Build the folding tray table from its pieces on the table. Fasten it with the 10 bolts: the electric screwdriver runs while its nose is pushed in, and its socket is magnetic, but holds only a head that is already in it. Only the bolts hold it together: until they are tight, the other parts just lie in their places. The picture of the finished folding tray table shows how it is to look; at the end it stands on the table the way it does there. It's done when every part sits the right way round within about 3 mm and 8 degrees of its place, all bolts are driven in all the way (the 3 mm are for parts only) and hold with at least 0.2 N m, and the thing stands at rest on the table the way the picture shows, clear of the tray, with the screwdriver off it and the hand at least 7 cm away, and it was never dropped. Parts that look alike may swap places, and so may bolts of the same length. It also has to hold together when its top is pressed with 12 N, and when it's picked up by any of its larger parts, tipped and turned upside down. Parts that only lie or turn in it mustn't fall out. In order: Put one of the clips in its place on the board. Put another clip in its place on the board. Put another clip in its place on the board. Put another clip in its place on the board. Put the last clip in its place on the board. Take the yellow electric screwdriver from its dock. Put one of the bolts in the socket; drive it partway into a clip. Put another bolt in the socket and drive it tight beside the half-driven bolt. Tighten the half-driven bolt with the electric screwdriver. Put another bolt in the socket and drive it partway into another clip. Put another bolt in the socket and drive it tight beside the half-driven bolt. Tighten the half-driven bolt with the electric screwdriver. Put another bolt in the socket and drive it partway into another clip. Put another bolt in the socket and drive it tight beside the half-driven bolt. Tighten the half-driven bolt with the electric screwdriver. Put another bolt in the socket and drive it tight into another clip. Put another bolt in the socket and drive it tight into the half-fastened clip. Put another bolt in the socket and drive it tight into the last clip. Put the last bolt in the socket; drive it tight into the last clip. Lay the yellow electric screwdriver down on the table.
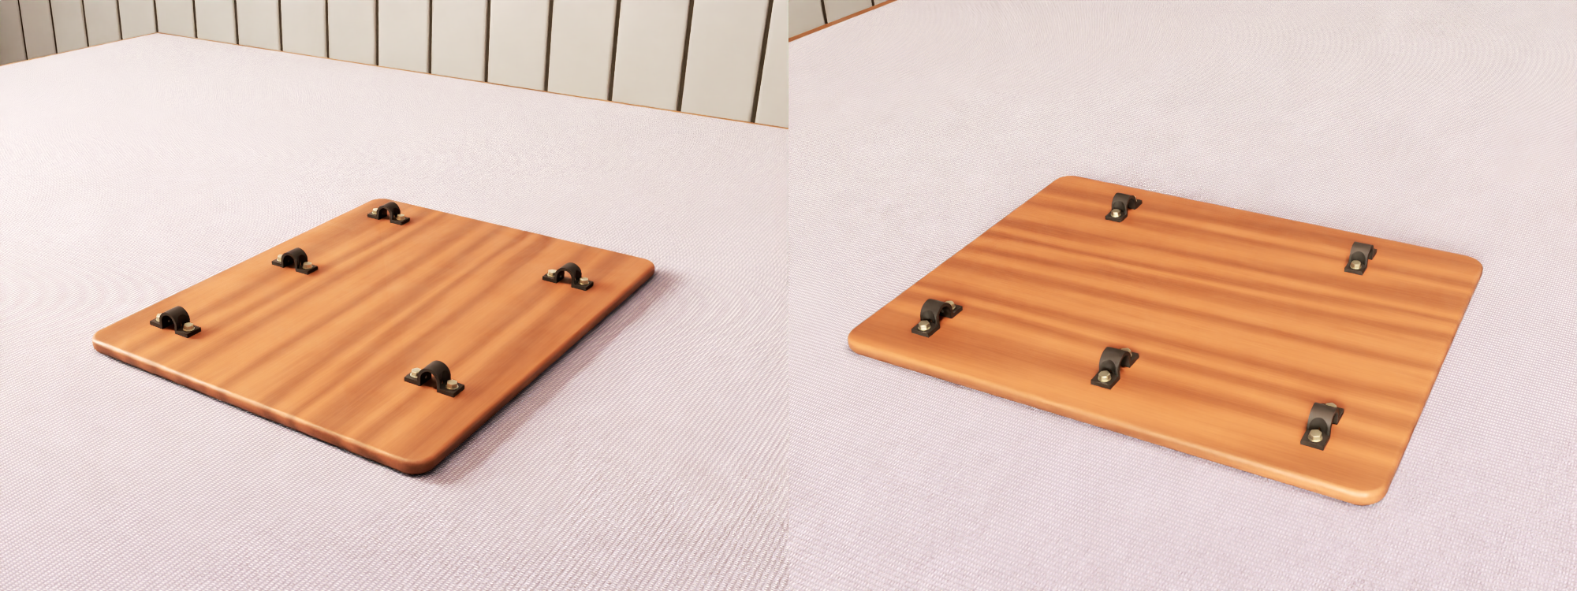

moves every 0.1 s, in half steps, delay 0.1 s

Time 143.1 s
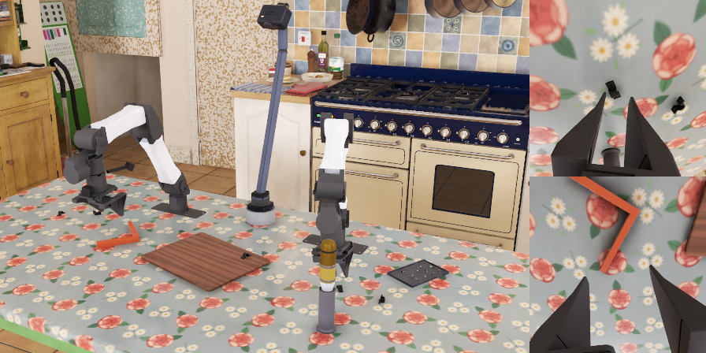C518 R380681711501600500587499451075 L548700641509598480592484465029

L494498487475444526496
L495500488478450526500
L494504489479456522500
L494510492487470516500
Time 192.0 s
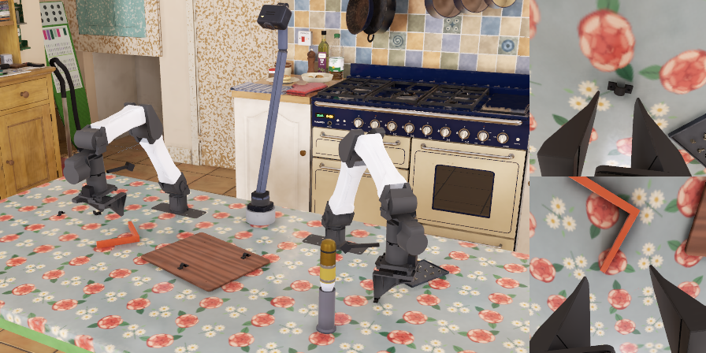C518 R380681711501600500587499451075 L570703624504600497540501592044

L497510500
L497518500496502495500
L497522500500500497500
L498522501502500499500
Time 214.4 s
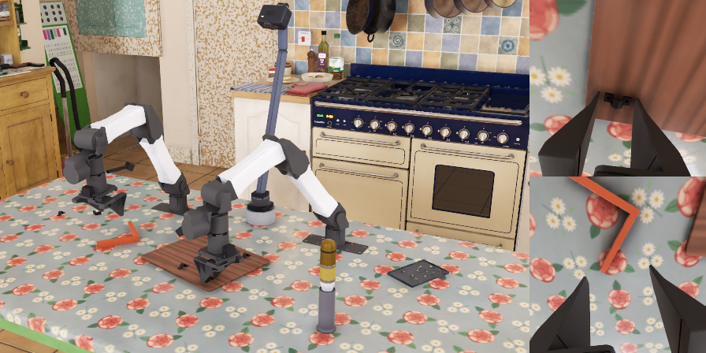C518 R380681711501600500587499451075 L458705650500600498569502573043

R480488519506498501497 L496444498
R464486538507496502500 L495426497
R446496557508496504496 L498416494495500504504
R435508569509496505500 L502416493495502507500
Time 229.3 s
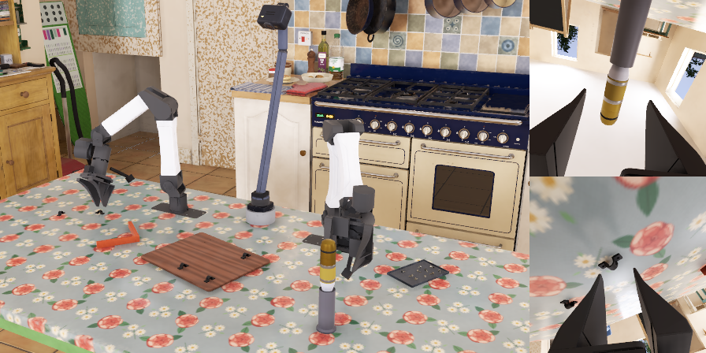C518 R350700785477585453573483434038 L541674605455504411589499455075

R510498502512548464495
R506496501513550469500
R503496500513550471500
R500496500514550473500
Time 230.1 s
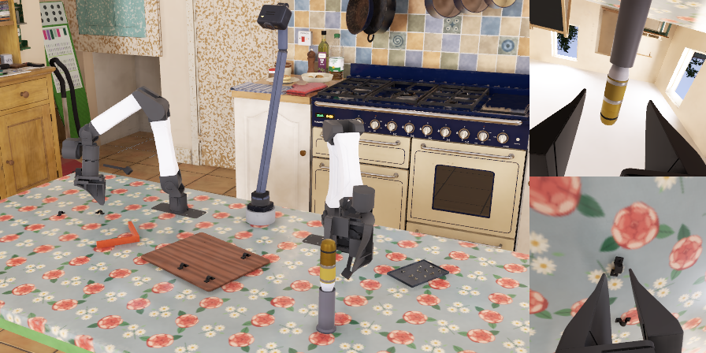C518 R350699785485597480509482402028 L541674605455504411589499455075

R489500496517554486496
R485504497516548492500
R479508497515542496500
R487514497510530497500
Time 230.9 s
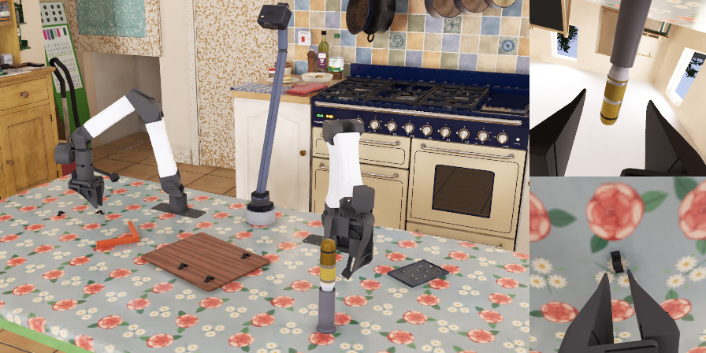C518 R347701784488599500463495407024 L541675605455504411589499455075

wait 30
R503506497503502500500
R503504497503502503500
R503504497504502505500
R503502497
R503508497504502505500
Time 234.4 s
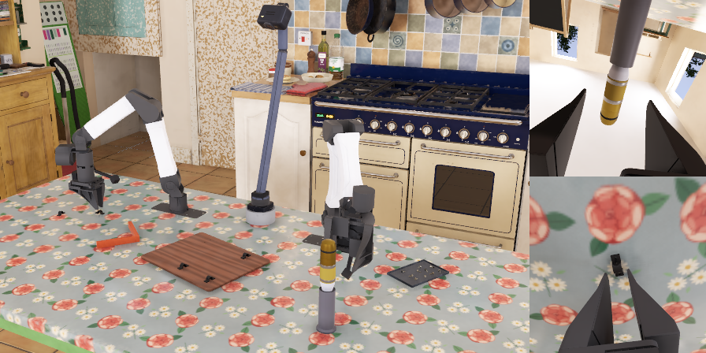C518 R348703784488599500463496407024 L541675605455504411589499455075

R503520500504502502500
R503524500503502500500
R502520499502500499500
R502518499
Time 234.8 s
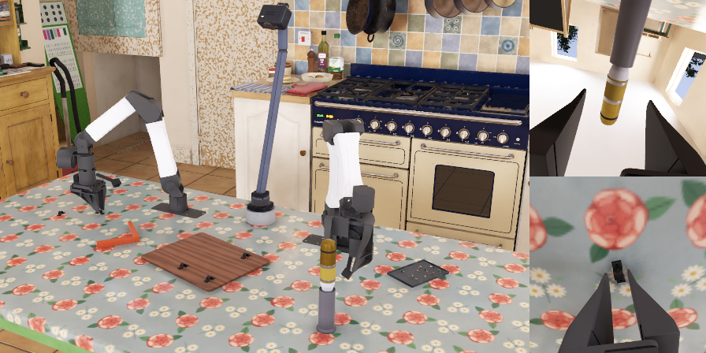C518 R348705783487599502462497408024 L541675605455504411589499455075

hold
hold
hold
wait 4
R506512501500500497496
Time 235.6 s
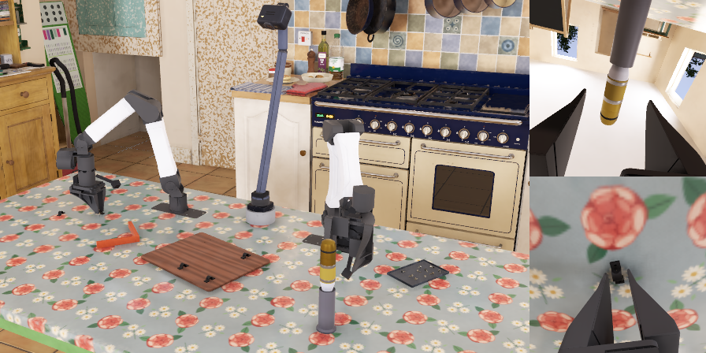C518 R348706783487599502462497408024 L541675605455504411589499455075

L500494503
hold
R504510499503500497496
hold
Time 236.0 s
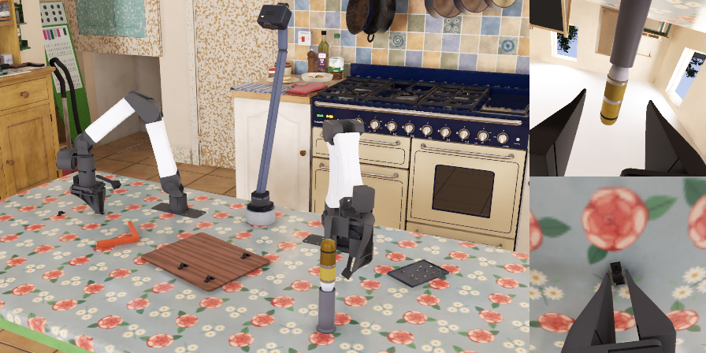C518 R348706784488599502462497408016 L541675605455504411589499455075

R504510499500500497496
hold
R503510497500500497497
hold
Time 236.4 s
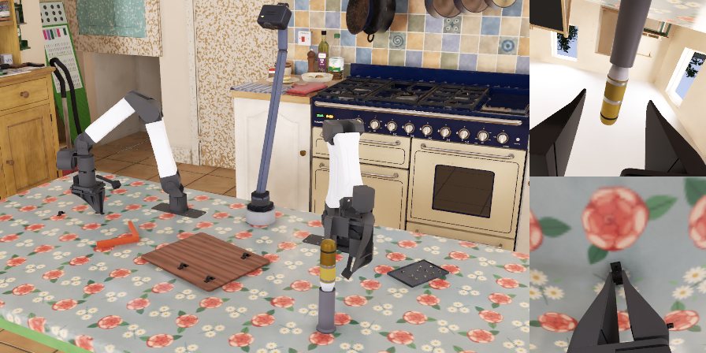C518 R348706783488599502462497408011 L541675605455504411589499455075

hold
hold
R504510499500500497497
R504510499500500497506
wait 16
R502494499500500500500
R499472498501500502500
R497450497501500504500
R492432494
R492434475501496507500
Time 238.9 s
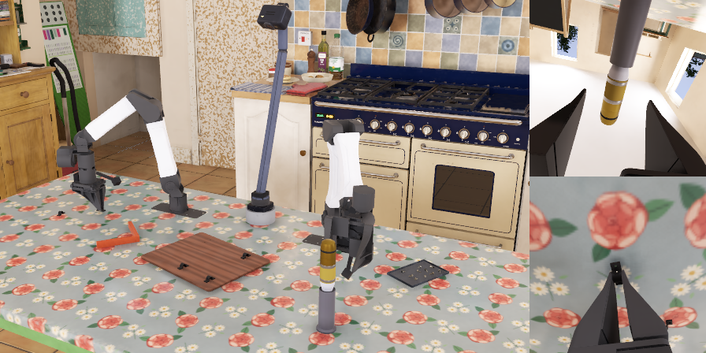C518 R349701783488599502462498408011 L541675605455504411589499455075

R496448454499490506500
R502468431500484503500
R508482416500480503500
R515490405498478501500
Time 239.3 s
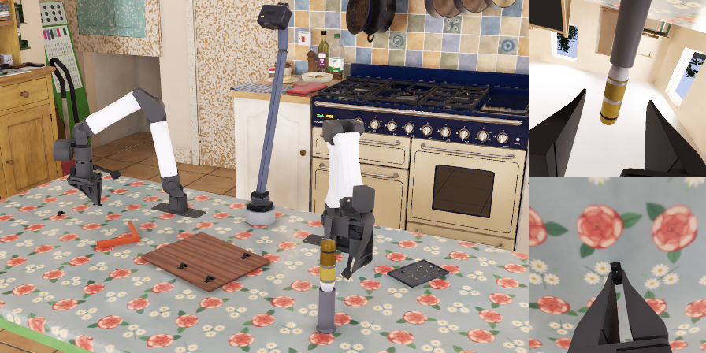C518 R350695770487599500472496404011 L541675605455504411589499455075

R521492403498478501500
R526494403500478500500
R535500407500478497500
R543504410502478496500
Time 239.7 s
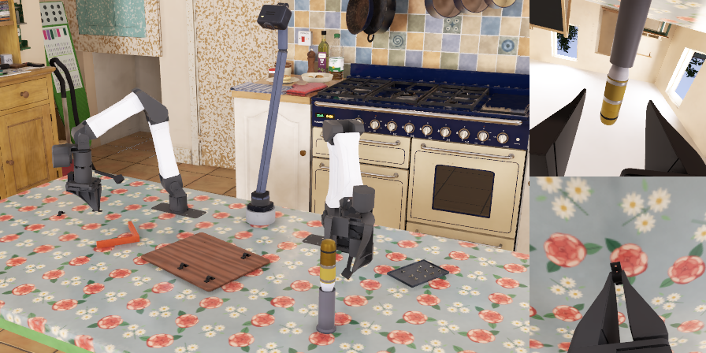C518 R354694753486599497485495401011 L541675605455504411589499455075

R554502414502478496500
R558500416502476499500
R559498418502476499500
R563498422502476499500
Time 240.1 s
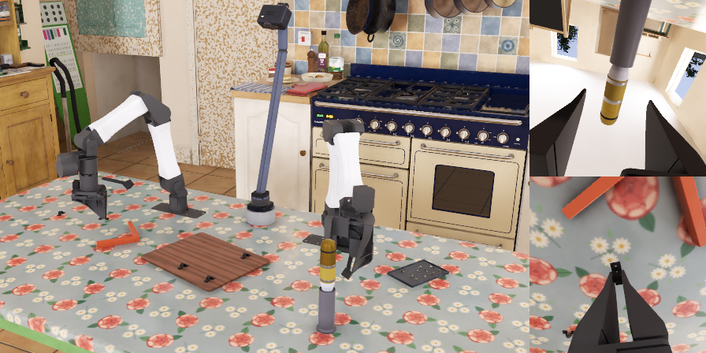C518 R366695736488599494501494400011 L541675605455504411589499455075

R571498426502478499500
R581498431502476499500
R584498436502476499500
R586498444502476499500
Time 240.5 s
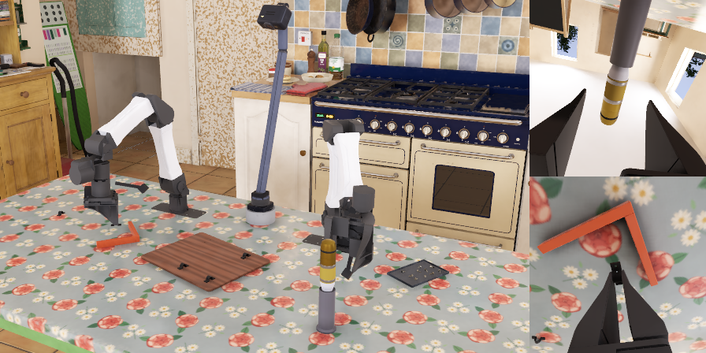C518 R380694721490599491517493402011 L541675605455504411589499455075

R587498452502478499500
R592498458502478499500
R597500464503478500500
R600500470503476500500
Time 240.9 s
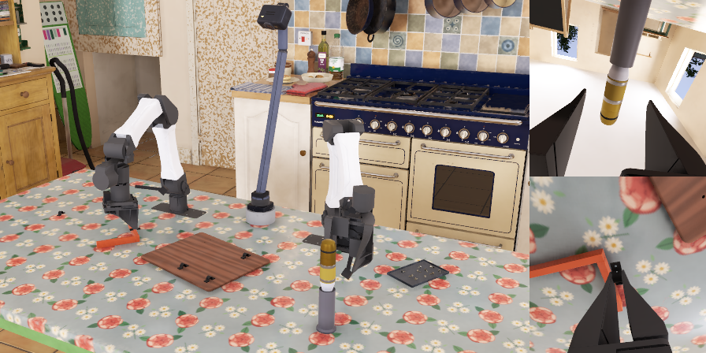C518 R399693712493599489532492406011 L541675605455504411589499455075

R601500471500476500500
R602498479500478500500
R606500488502478499500
R607500495502476499500
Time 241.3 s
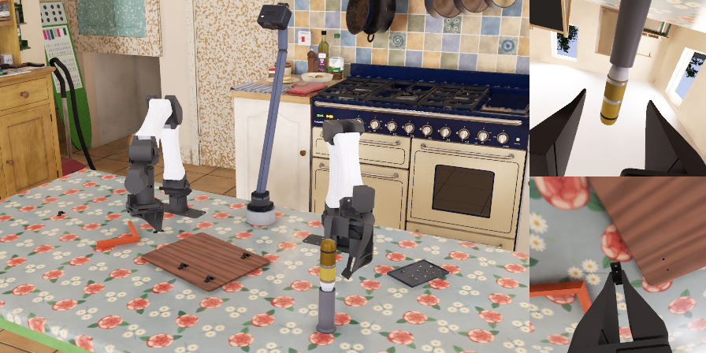C518 R420693707496599488547491412011 L541675605455504411589499455075

R607500500500476500500
R607498507500476500500
R605498514502476499500
R592506520503480500500
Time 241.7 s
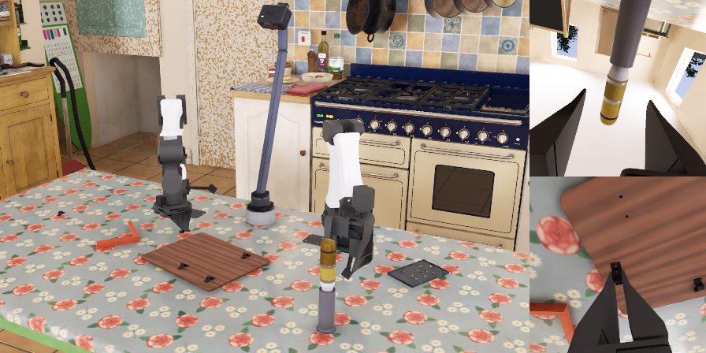C518 R442693708499599487561490421011 L541675605455504411589499455075

R579518523501482502500
R553532521501486502500
R528548516
R510550512
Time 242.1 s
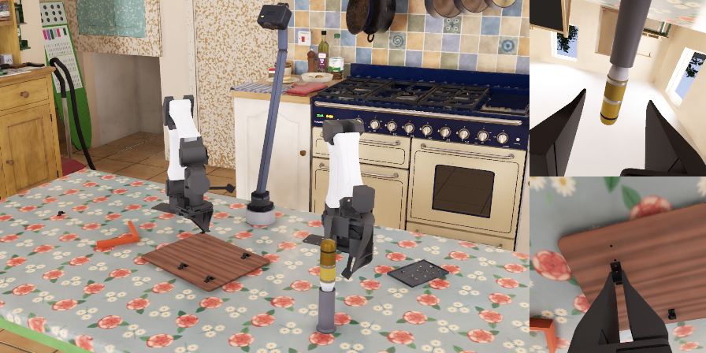C518 R455696711501599486569489429011 L541675605455504411589499455075

R502542506
R500528503501500502500
hold
hold
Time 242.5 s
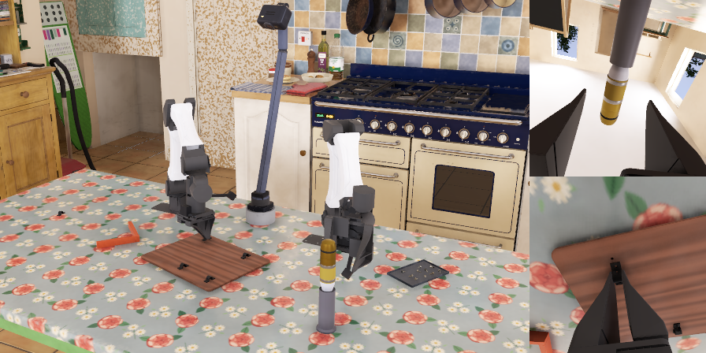C518 R456701712502599487570489429011 L541675605455504411589499455075

R500512503
hold
hold
hold
hold
hold
hold
hold
hold
L500494503496502498500
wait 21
R503510503
R503508503498498501500
R502508506
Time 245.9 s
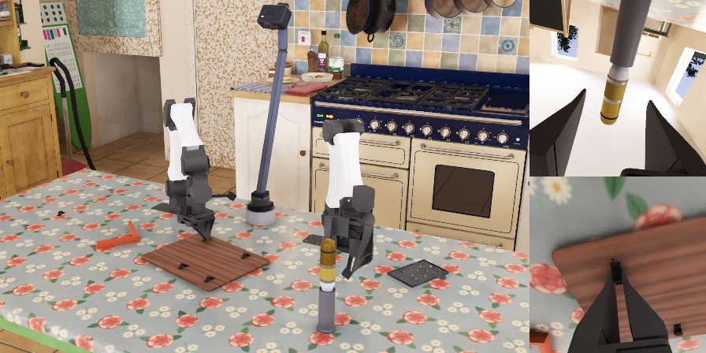C518 R456701712501599487570490429011 L541674605455504411589499455075

hold
R501500504497498500500
hold
hold
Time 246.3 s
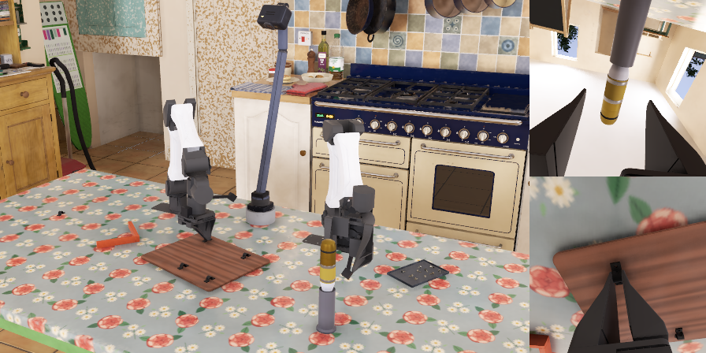C518 R456703713502599487570490430011 L541674605455504411589499455075

R502496499
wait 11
R502500499498500501500
R500504500500500500500
R500506500503500500500
R501508502
R501510502
R498510501504500502500
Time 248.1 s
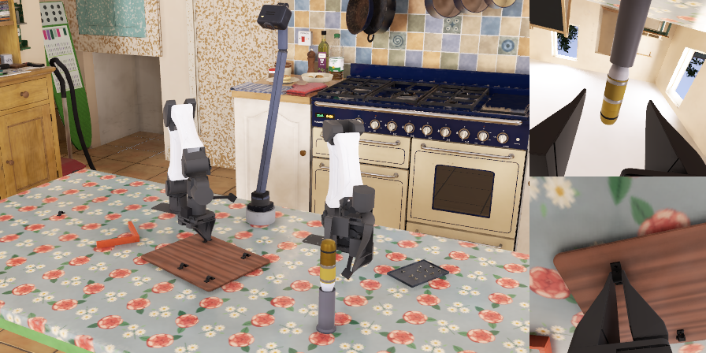C518 R456703713501599488570491429011 L541674605455504411589499455075

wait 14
R500504500501500502500
R500500500500500500515
R500500500500500500511
hold
hold
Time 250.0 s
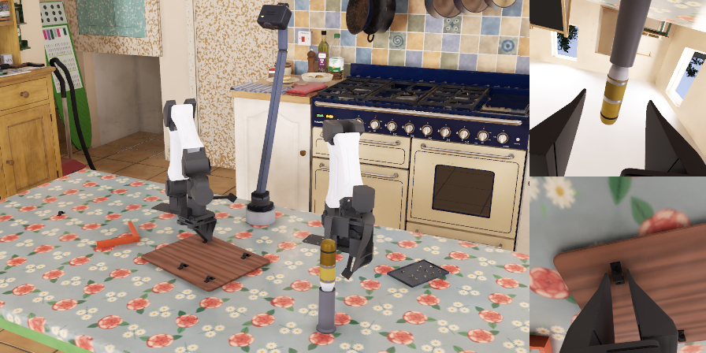C518 R456703713501599488570490429022 L541674605455504411589499455075

hold
R500500500
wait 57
R500498500
R502484499
R502466496497500500500
R499448493
R496436493
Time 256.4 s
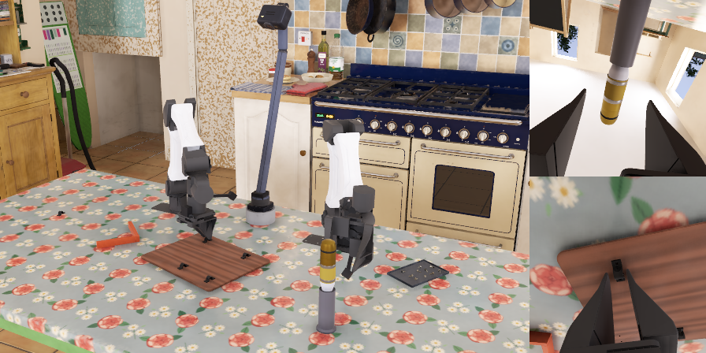C518 R456701713501599489570491429022 L541674605455504411589499455075

R484442487497498500500
R466458481500496500500
R446476475500494500500
R430488472501494502500
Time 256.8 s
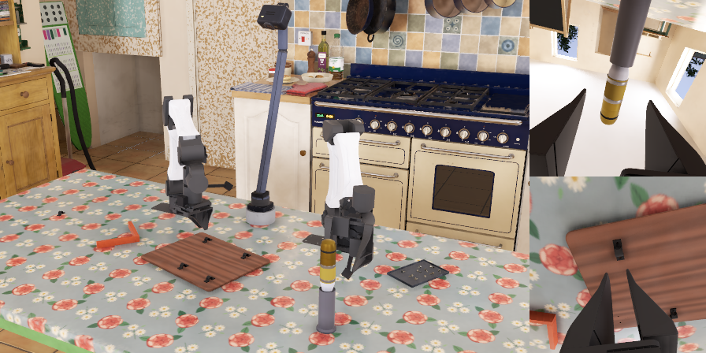C518 R451693711501599489571492430022 L541674605455504411589499455075

R421496470501494502500
R415500472504492502500
R414502478504492502500
R415502482504492502500
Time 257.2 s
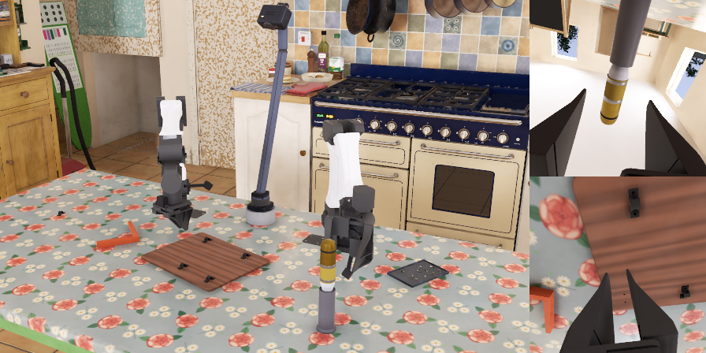C518 R435692705499599488575493434022 L541674605455504411589499455075

R415502488503494500500
R411500490503494500500
R409500497503494500500
R409500500503492500500
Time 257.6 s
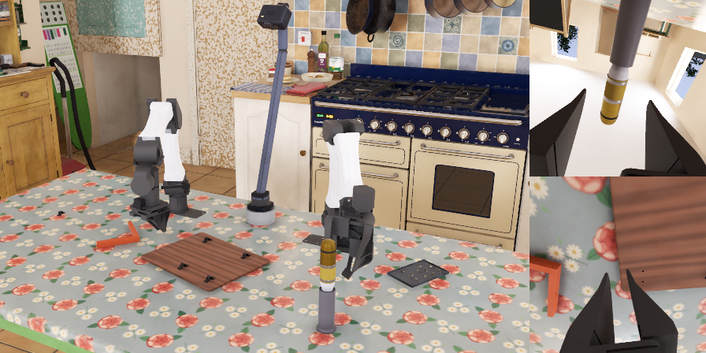C518 R417692703498599489578495437022 L541674606455504411589499455075

R409500505503492500500
R410502510503494500500
R407502517503494500500
R407502519504492499500
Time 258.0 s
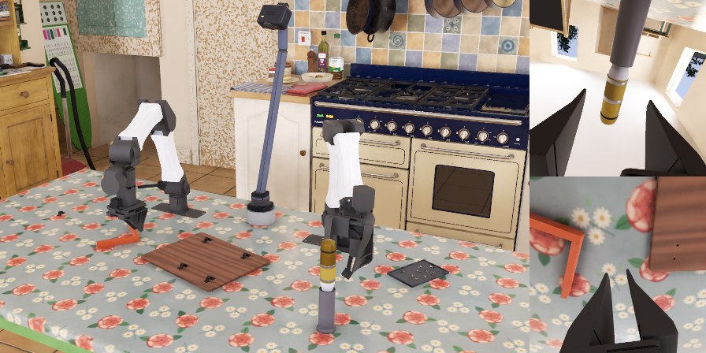C518 R399692704496599489581496441022 L541674606455504411589499455075

R408500524504492499500
R411500527503494500500
R413502533503494500500
R411506537502492499504
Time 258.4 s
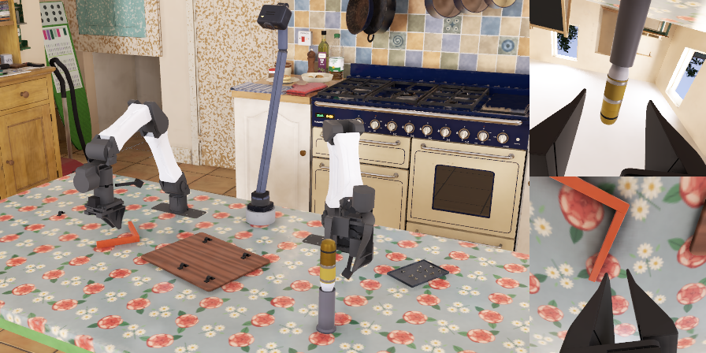C518 R380691709495599490584499445022 L541674606455504411589499455075

R412506541503492497500
R414504547503494497500
R417504550502494499497
R418504557502492499500
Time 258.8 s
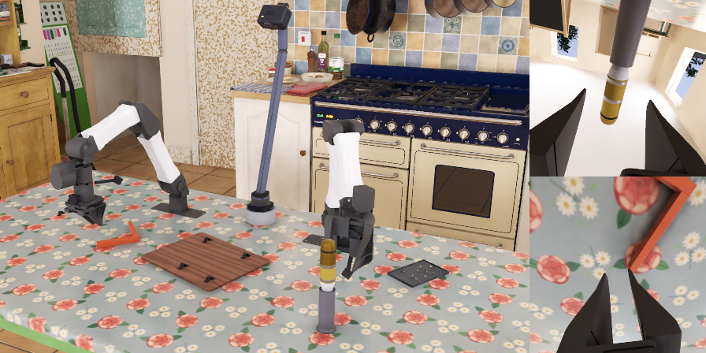C518 R361692719494599491587500450023 L541674606455504411589499455075

R422504562502492499500
R423506564502494499500
R428504567502494499500
R429502571502492499500
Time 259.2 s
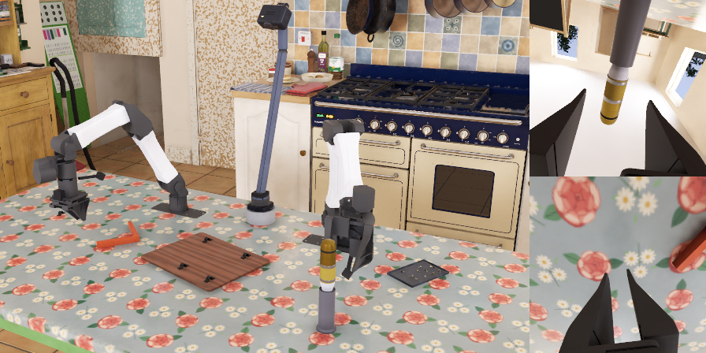C518 R347692730494599492589502454023 L541674606455504411589499455075

R433502576502492499500
R432504582502494499500
R436504586502494499500
R440506588502492499500
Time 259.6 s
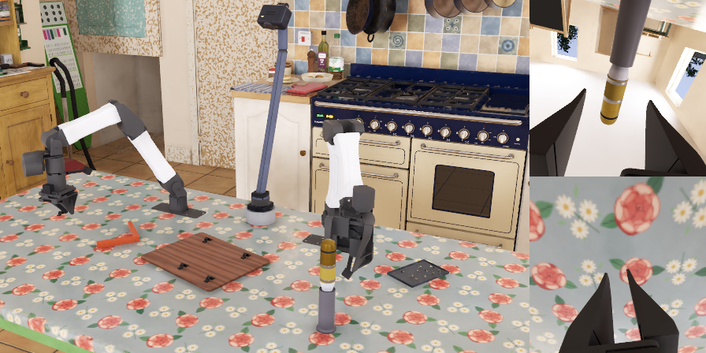C518 R333692746493599492591503458023 L541674606455504411589499455075

R446508589502492499500
R449510592500492500500
R457508592499494498500
R461508594500494497504
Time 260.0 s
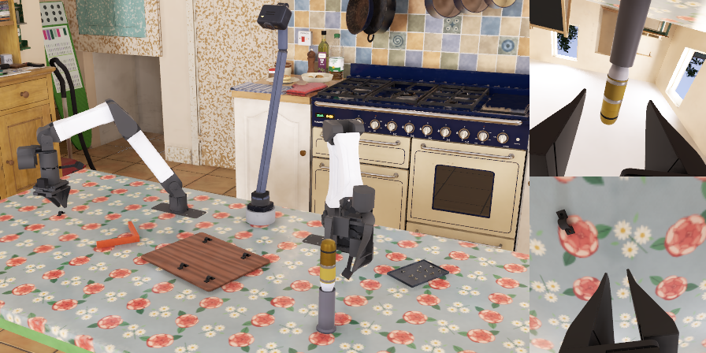C518 R322693764492599493593505463023 L541674606455504411589499455075

R462514586500494500500
R466522575500494503497
R481536552500496500500
R497552531
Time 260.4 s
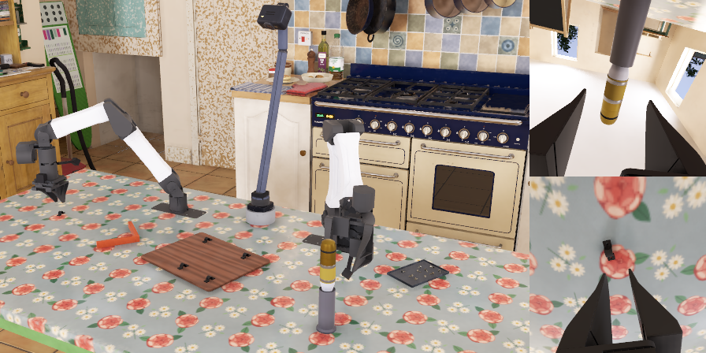C518 R315695780490599494594508466024 L541674606455504411589499455075

R507558515
R507548505498498494500
R503530500
R501520502
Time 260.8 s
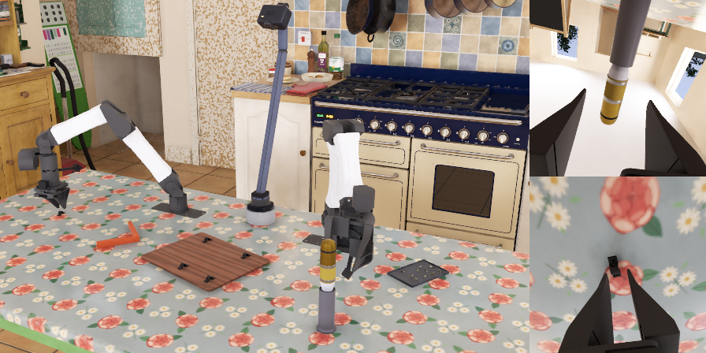C518 R315702782491599494594506467024 L541674606455504411589499455075

hold
hold
R503516500
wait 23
R503516500500500497500
R501518502503500497500
R501520502504500499500
R499522498504500499500
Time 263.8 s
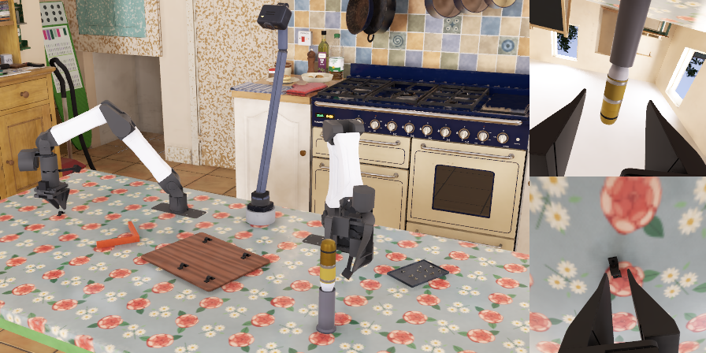C518 R315702782491599494594507467024 L541674606455504411589499455075

R499522496504500499500
R499524496
R500526497503500500500
R503528497
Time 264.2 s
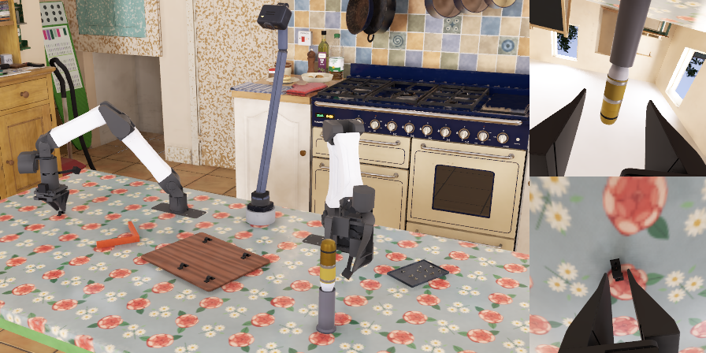C518 R315704782490599496594508468024 L541674606455504411589499455075

R503526497
hold
hold
hold
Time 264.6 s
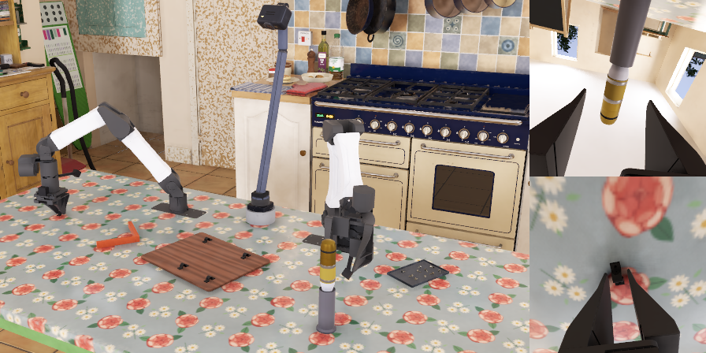C518 R315706782489599496594509468024 L541674606455504411589499455075

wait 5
R504514499503500497496
hold
R503514500500500497496
hold
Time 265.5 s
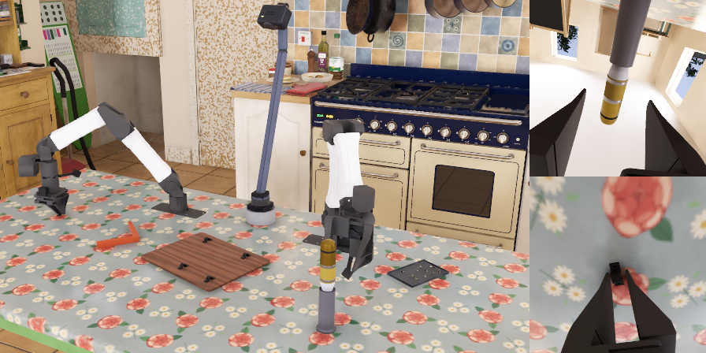C518 R315706782490599497594509468016 L541674606455504411589499455075

R503512497502500499496
hold
R503512500500500497497
hold
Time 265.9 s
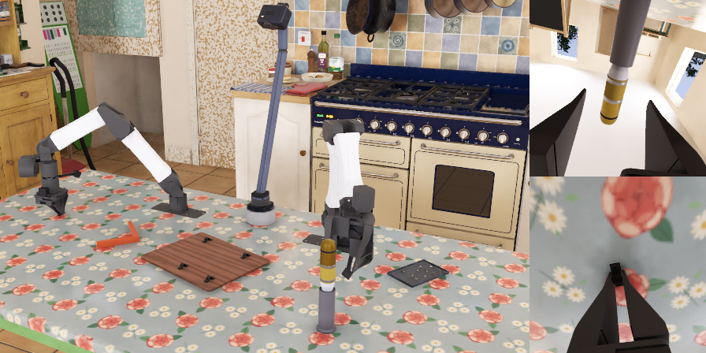C518 R315706782489599497594509468011 L541674606455504411589499455075

R503510497500500497497
hold
R502510499
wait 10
R502500499502500499500
R499476498501500502500
R497454497500500503500
R496434493
R498428481499502506500
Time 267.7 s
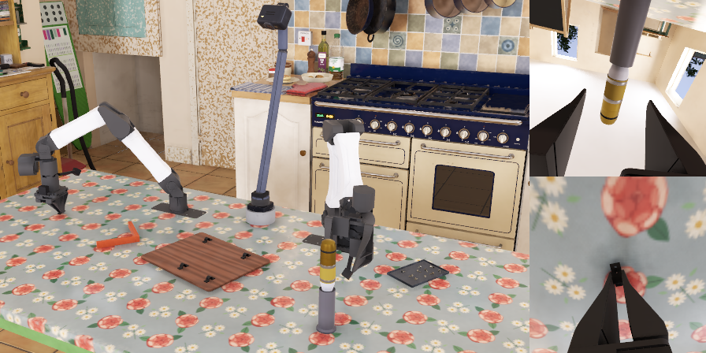C518 R315704782491600497595507468011 L541675606455504411589499455075

R502432462499504508500
R510448440498506507500
R523468418497508503500
R530480408498510501500
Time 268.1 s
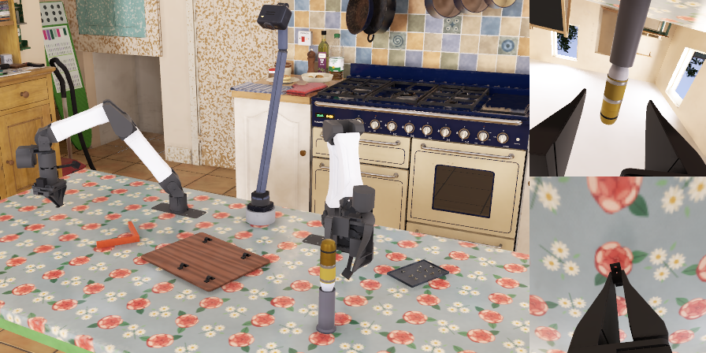C518 R318696771490599496593507465011 L541675606455504411589499455075

R535484404498510501500
R538484404497510503500
R540484404497510503500
R545484406495508504500
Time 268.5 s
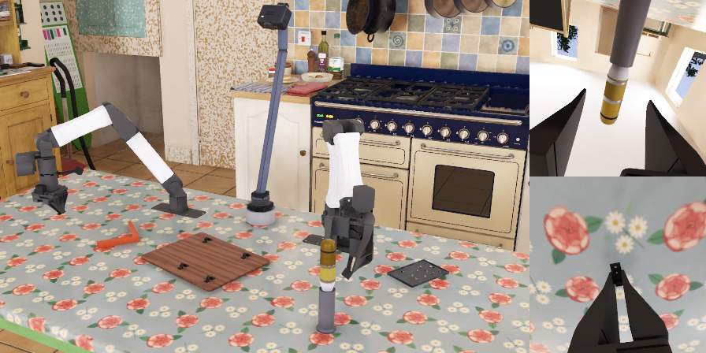C518 R325696754491599495591506459011 L541675606455504411589499455075

R550482407495508504500
R554482409495510504500
R560486412497510503500
R562486415497510503500
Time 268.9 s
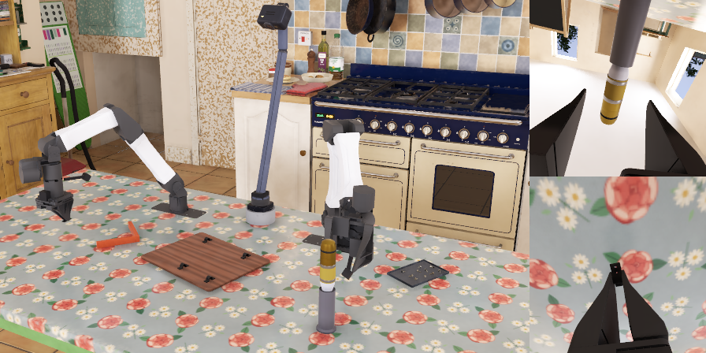C518 R337695733491599493588504453011 L541675606455504411589499455075

R563484417495510504500
R566482420494510502500
R571480423494508502500
R574480426494508502500
